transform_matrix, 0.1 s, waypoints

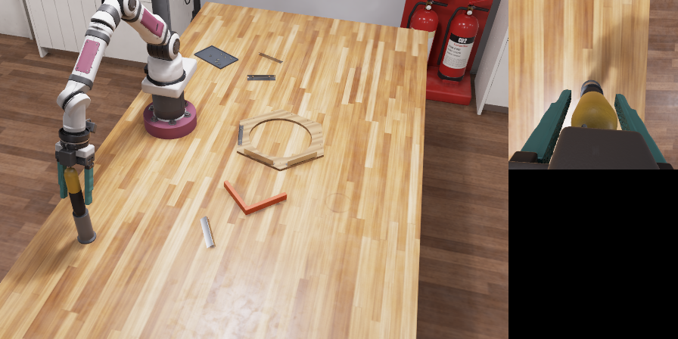R -36 -521 150, -2 -29 -96, -100 6 1, 56. Camera 603 -1361 1107, -17 73 -66, 97 25 2
matrix: -0.060 -0.998 -0.025 -0.036 -0.955 0.064 -0.290 -0.521 0.291 0.006 -0.957 0.150; gripper: 0.056

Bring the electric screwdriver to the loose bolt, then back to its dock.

matrix: -0.058 -0.998 -0.025 -0.036 -0.954 0.063 -0.293 -0.522 0.294 0.006 -0.956 0.149
